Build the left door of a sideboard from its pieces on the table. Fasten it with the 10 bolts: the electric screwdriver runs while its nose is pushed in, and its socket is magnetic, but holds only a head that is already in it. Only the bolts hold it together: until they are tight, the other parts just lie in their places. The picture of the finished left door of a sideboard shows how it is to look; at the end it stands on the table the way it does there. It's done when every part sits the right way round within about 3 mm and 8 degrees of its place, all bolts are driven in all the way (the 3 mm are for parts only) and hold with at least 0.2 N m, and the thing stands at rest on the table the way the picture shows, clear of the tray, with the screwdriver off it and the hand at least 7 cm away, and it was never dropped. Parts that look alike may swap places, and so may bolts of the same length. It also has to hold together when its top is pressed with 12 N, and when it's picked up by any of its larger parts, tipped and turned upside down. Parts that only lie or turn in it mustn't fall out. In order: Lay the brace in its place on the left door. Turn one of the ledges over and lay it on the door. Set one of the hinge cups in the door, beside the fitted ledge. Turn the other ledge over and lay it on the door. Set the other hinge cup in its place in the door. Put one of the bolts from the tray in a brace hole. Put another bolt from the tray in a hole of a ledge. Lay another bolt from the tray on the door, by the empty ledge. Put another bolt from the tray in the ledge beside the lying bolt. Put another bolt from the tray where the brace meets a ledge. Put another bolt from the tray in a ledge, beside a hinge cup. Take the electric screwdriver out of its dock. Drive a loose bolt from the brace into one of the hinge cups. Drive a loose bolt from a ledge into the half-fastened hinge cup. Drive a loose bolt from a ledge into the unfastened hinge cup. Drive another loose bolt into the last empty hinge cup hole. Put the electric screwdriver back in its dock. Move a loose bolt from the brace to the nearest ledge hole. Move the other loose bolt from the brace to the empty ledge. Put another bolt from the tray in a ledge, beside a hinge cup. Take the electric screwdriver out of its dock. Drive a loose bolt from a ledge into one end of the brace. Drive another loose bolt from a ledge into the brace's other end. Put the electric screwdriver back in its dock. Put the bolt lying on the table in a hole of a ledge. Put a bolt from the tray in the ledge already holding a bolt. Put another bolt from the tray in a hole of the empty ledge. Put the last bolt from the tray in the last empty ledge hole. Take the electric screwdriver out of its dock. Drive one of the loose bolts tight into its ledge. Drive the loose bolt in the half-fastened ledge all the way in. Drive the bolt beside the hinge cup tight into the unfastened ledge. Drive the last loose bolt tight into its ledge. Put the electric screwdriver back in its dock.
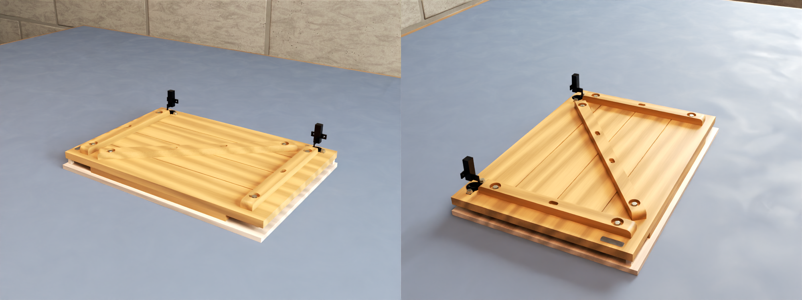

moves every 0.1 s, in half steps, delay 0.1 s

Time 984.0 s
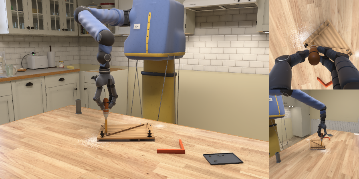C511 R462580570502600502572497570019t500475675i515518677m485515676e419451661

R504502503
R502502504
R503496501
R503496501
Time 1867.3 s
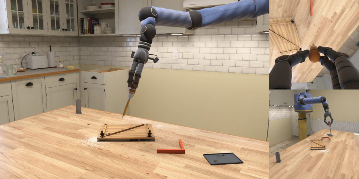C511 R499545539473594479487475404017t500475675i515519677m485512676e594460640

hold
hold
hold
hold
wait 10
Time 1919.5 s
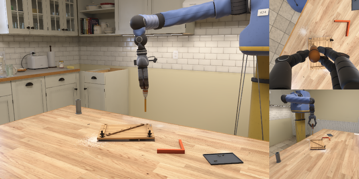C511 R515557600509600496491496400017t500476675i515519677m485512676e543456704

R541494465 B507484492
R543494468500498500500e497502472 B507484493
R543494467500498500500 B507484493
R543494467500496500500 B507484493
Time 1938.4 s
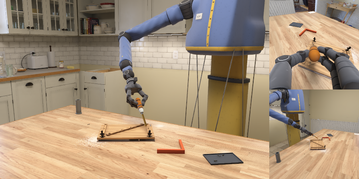C511 R507587608524556420405499470017t500476675i515519677m485512676e483486772

R506504492497494507500
R510506482496488512500
R511510473493484518500
R510510472492484519500m500496499e492502465
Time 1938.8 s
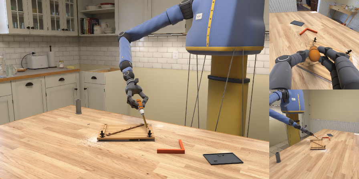C511 R508589606525556421406493466017t500476675i515519677m485512676e482487770

R508510481495488516500
R506504489497492510500
hold
R503496500
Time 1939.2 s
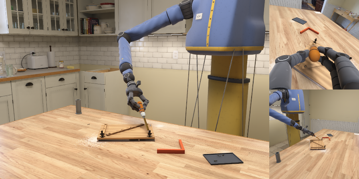C511 R509591602526555421412480457017t500476675i515519677m485512676e481487764

hold
hold
hold
hold
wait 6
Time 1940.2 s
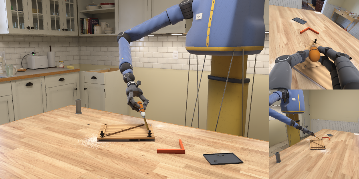C511 R509591602526555421412481457017t500476675i515519677m485512676e481487764

hold
hold
hold
hold
hold
hold
hold
hold
hold
hold
hold
Rm500495498
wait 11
R504498498
R504502495
R504502495
R504500495
R504500495
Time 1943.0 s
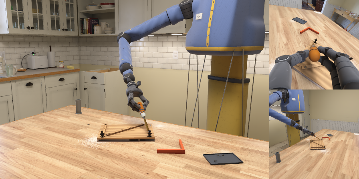C511 R509592601526555421412481457017t500476675i515519677m485512676e481488763

R504500495
hold
R503498497
R503500497
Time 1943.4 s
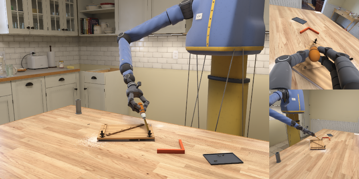C511 R510593600526555421412481457017t500476675i515519677m485512676e481488762

R503500497m500496499
R503500497
R504500495
R505500497m500495498
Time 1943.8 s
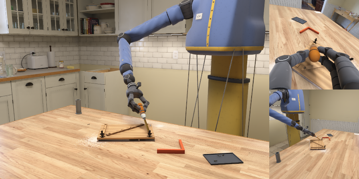C511 R510594600526555421412481457017t500476675i515519677m485512676e481489762

R503496500
hold
hold
hold
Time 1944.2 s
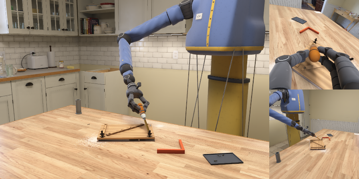C511 R510594600526555421412481457017t500476675i515519677m485512676e482489762

hold
hold
hold
hold
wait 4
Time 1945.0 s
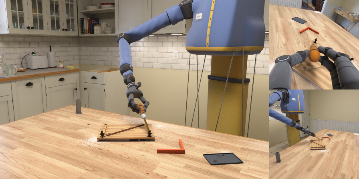C511 R510594600526555421412481457017t500476675i515519677m485512676e482489762

hold
hold
hold
hold
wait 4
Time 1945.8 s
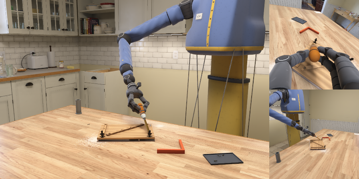C511 R510594600526555421412481457017t500476675i515519677m485512676e482489762

hold
hold
hold
hold
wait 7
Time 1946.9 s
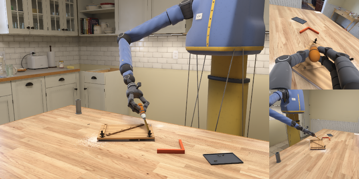C511 R510594600526555421412481457017t500476675i515519677m485512676e482489762

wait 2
R501492506
R500488513
R497482523502500501500
R492476532
R493474533502500501500
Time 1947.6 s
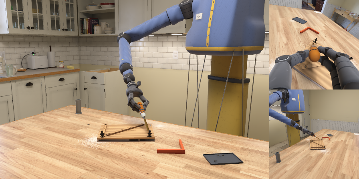C511 R509592602526556421412480457017t500476675i515519677m485512676e481487765

R497476529502500501500
R497484516502500501500
R502492504
hold
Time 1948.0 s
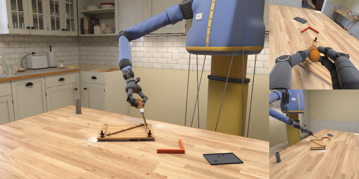C511 R507588608525557422412480457017t500476675i515519677m485512676e481484771

hold
hold
hold
hold
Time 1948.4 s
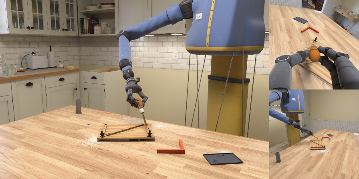C511 R508588608525557422412480457017t500476675i515519677m485512676e481484771

hold
hold
hold
hold
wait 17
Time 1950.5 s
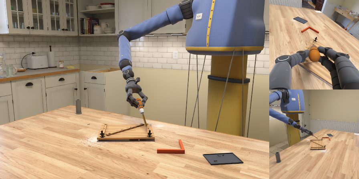C511 R507588608525557422412480457017t500476675i515519677m485512676e481484771

hold
hold
hold
hold
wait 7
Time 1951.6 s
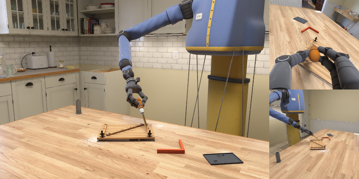C511 R508588608525557422412480457017t500476675i515519677m485512676e481484771

hold
hold
hold
hold
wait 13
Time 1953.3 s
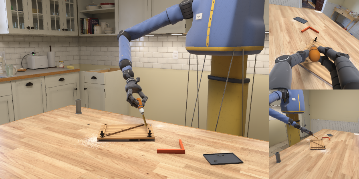C511 R508588608525557422412480457017t500476675i515519677m485512676e481484771

hold
hold
hold
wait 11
Ri500476489
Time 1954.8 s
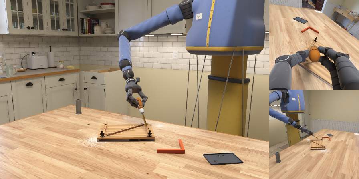C511 R508588608525557422412480457017t500476675i515519677m485512676e481484771

hold
hold
hold
hold
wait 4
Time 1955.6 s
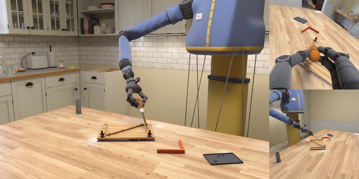C511 R508588608525557422412480457017t500476675i515519677m485512676e481484771

hold
hold
hold
hold
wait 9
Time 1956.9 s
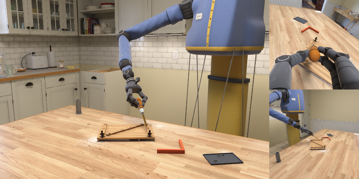C511 R508588608525557422412480457017t500476675i515519677m485512676e481484771

R497494497502500501500
R488490493505498504500
R475482483509496508500e481472472
R457472473514494511500
R443466462517492514500e469446436
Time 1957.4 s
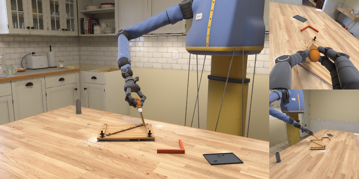C511 R504586607525561424413479455017t500476675i515519677m485512676e479481768

R436468455520490516500
R434468451525488517500
R432466450526488519500e469436395
R428464449526488519500m500496499
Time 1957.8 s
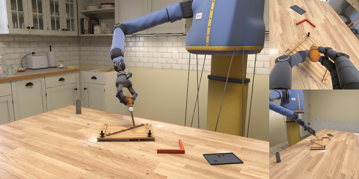C511 R490580598522573436419477446017t500476675i515519677m485512676e473469751

R428466449526486516500e484434381
R434470449526486516500
R439472445527486517500
R452478451526486516500e508448370
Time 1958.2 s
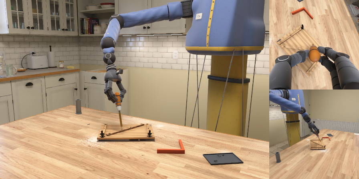C511 R473574587518586452428479434017t500476675i515519677m485512676e469455727

R465482461521490512500m500495498
R473488473514494509500
R476494485506496505500
R478502495
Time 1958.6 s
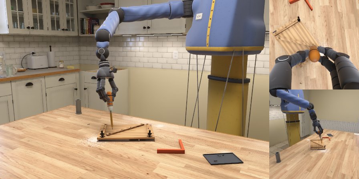C511 R465572580515593466435483426017t500476675i515519677m485512676e471446706

R488512498
R497514497
R501508498
hold
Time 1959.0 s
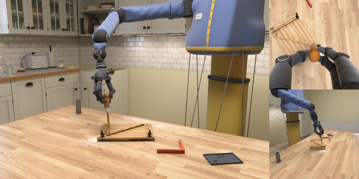C511 R460574578514594468436484424017t500476675i515519677m485512676e472448702

hold
R503494500
hold
hold
hold
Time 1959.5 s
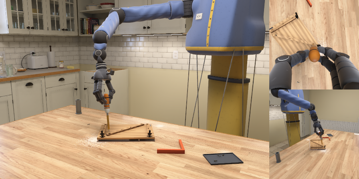C511 R461575578514594468436484425017t500476675i515519677m485512676e472448703

hold
hold
hold
hold
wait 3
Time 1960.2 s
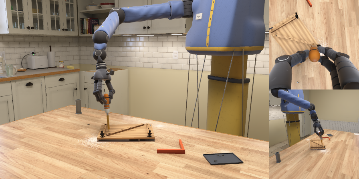C511 R460575578514594468436484425017t500476675i515519677m485512676e472448703

hold
hold
hold
hold
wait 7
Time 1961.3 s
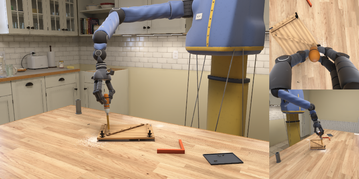C511 R460575578514594468436484425017t500476675i515519677m485512676e472448703

hold
hold
hold
hold
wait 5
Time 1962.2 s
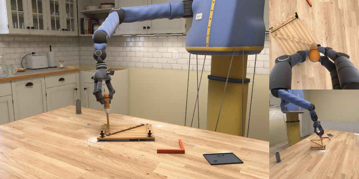C511 R460575578514594468436484425017t500476675i515519677m485512676e472448703

hold
hold
hold
hold
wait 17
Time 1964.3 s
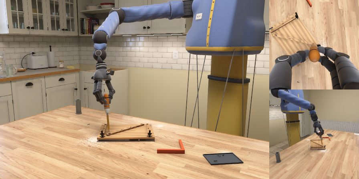C511 R460575578514594468436484425017t500476675i515519677m485512676e472448703

hold
hold
Ri500477489
hold
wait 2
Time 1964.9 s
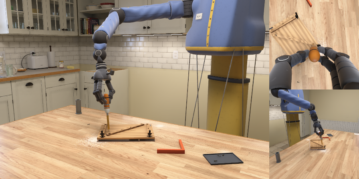C511 R460575578514594468436484425017t500476675i515519677m485512676e472448703

hold
hold
hold
hold
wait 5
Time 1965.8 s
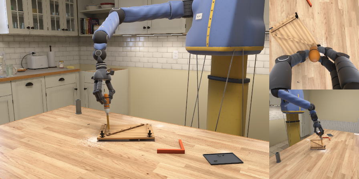C511 R460575578514594468436484425017t500476675i515519677m485512676e472448703

hold
hold
hold
hold
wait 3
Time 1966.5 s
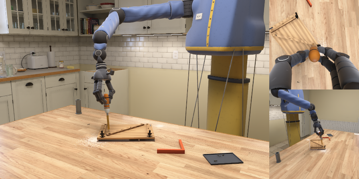C511 R460575578514594468436484425017t500476675i515519677m485512676e472448703

hold
hold
hold
hold
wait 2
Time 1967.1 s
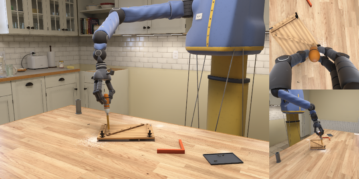C511 R460575578514594468436484425017t500476675i515519677m485512676e472448703

hold
hold
hold
hold
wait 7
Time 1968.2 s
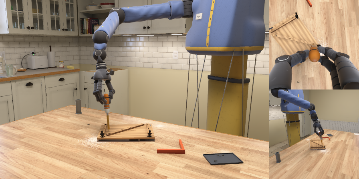C511 R460575578514594468436484425017t500476675i515519677m485512676e472448703

hold
hold
Rm500494498
hold
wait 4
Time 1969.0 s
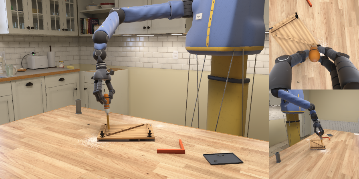C511 R460575578514594468436484425017t500476675i515519677m485512676e472448703

hold
hold
hold
hold
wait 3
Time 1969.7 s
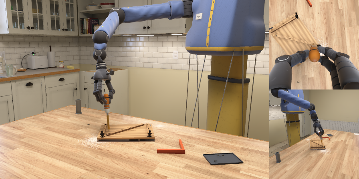C511 R460575578514594468436484425017t500476675i515519677m485512676e472448703

hold
hold
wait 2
R504500501
R506504499
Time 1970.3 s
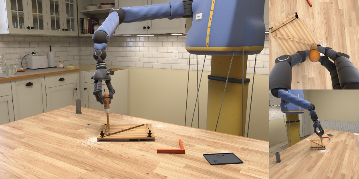C511 R460575578514594468436484425017t500476675i515519677m485512676e472448703

R506504499
R507504498
R505504497e504504485
R505504497
